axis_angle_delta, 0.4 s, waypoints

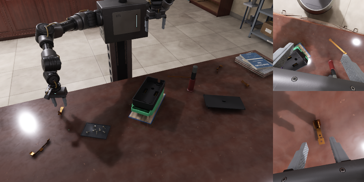R 527 -575 58, 0 0 -100, -33 -94 0, 50. L 369 116 375, 0 0 -100, 0 100 0, 110. Base. Camera 1543 -465 922, -72 27 -64, 36 93 0

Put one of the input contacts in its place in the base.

right position: -1.0 0.0 -1.5; gripper: 3.1
left position: 0.0 0.0 0.0
